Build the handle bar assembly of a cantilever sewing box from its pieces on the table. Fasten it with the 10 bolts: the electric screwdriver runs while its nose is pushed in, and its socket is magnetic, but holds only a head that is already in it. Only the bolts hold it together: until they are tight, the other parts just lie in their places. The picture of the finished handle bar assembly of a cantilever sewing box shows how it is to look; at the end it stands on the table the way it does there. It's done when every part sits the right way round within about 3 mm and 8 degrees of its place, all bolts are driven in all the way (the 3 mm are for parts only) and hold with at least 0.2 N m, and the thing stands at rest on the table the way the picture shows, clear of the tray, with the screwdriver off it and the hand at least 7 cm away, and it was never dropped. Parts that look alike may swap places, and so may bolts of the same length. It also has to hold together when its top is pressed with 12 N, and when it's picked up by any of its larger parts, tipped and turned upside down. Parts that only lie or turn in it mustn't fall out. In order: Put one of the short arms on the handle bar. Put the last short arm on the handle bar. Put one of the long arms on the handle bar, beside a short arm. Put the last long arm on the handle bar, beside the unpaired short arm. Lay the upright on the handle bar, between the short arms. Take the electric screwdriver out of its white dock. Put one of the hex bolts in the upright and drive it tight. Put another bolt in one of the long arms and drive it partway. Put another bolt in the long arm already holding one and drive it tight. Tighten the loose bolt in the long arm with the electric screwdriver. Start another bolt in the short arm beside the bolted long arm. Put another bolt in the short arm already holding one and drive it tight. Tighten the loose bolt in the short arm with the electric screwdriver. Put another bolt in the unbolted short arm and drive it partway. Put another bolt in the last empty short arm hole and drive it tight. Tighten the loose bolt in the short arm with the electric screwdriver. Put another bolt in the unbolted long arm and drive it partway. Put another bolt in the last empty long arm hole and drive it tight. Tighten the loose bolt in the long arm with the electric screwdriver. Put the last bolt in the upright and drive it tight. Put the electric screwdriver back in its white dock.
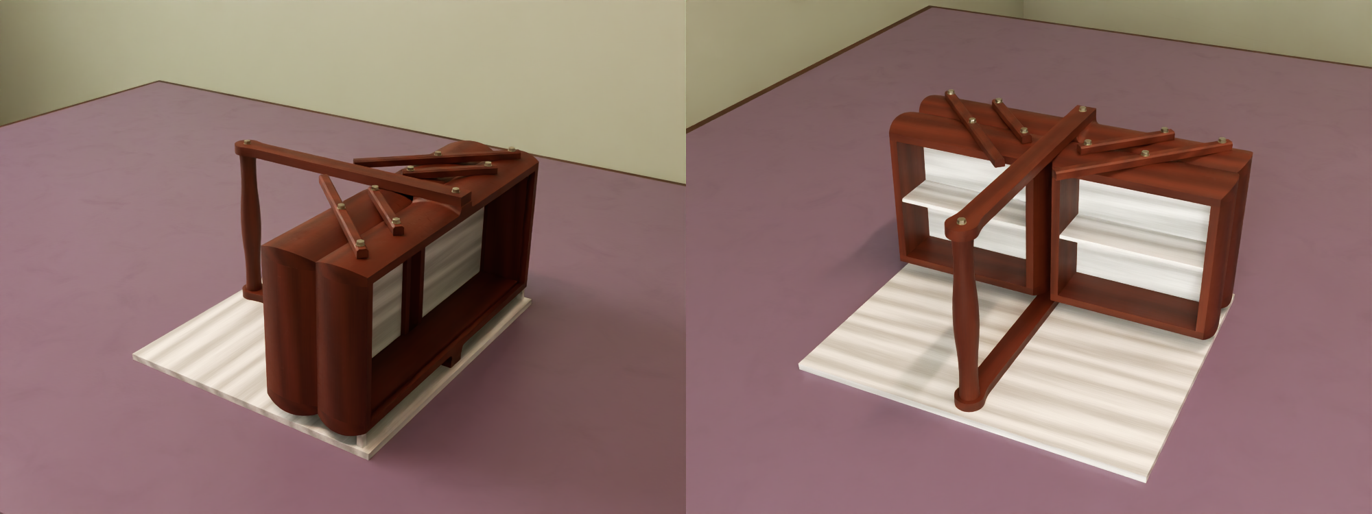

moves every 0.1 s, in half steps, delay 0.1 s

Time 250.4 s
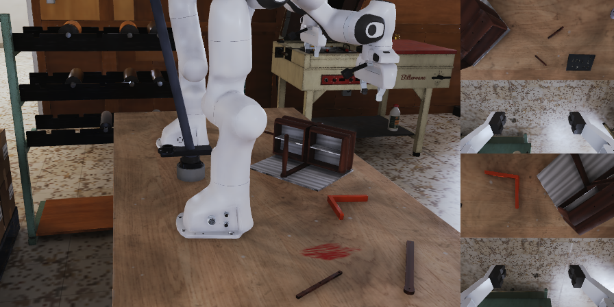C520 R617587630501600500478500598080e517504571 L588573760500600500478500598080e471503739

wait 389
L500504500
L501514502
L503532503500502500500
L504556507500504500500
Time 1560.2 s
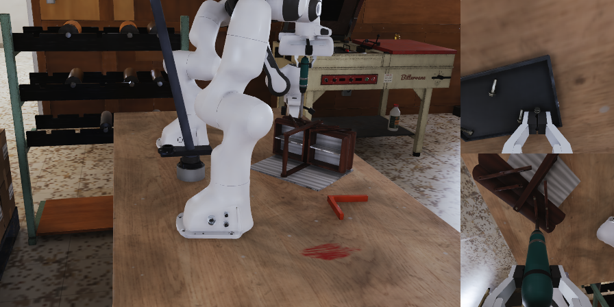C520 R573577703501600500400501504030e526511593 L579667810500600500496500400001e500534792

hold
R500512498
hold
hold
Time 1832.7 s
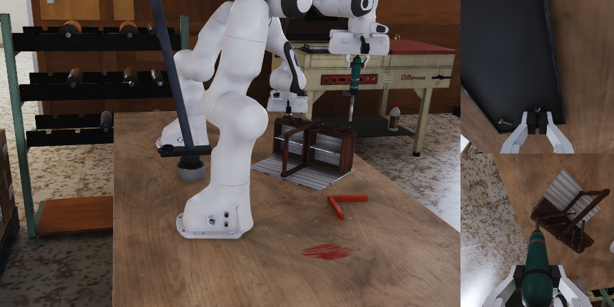C520 R613570670500600500400500504030e530509583 L576667834500600500400500505004e521535772

hold
L500500498500500500495
hold
hold
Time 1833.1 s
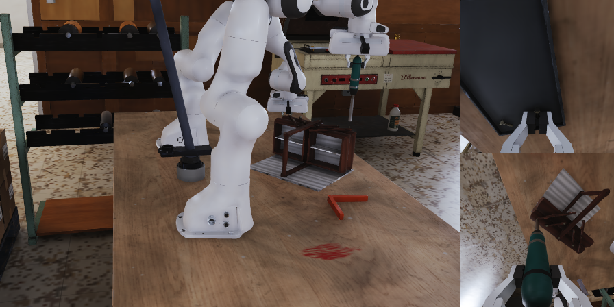C520 R613570670500600500400500504030e530509583 L576667833500600500400500505004e521535771

hold
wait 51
R498492500 L500496500
R491484502 L500486500
R481466503 L503470497
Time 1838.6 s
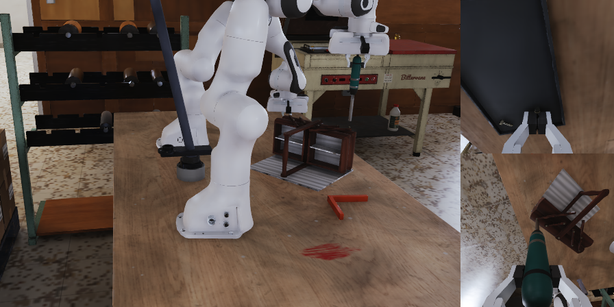C520 R612569670500600500400500504030e530509583 L576666833500600500400500505002e521535771

R468448504 L503452486
R458428504 L507444465498500500500
R450418504 L508452434491500502500
R450416504 L510462410485500502500
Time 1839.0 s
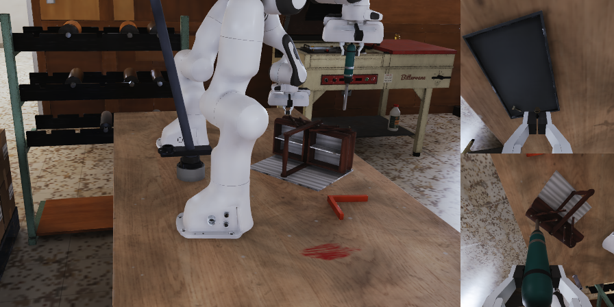C520 R605558670500600500400500504030e526507582 L577656828501600499400501504002e517529767

R456426503 L513466398479502503500
R467444502 L514466396474502504500
R477462500 L514466396470502505500
R487478501500500500500 L513466400468502504500
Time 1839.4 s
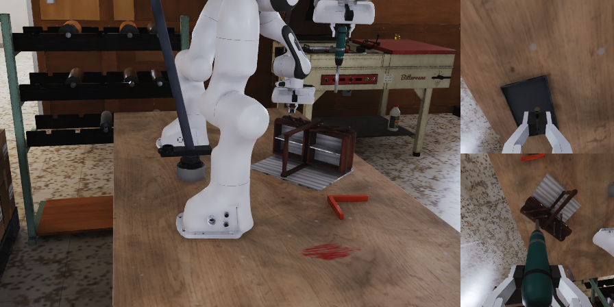C520 R597544671500600500400500504030e521506580 L579649807498599484400499505002e512521761

L513466400466502504500
L511466398466502504500
L512466396466502504500
L514466394466502504500
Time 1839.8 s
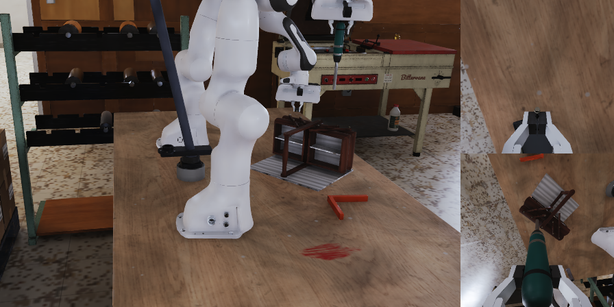C520 R595542671500600500400500504030e520506580 L582642786495592462400498507002e508517757

R500498500 L517466393466502504500
L517466393468502502500
L516466395468502502500
L518466397467502502500
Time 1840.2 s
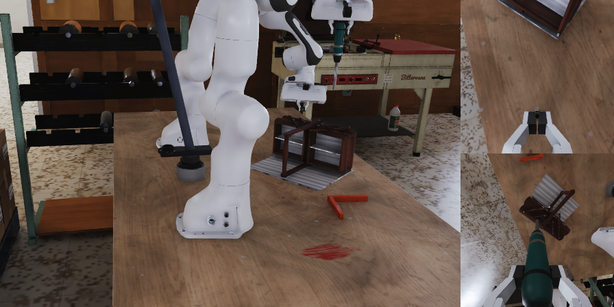C520 R595542671500600500400500504030e520506580 L584636766493583445400497509002e506515754

L517466399466502504500
L517466399466500504500
L515466399467500502500
L515464399467500502500
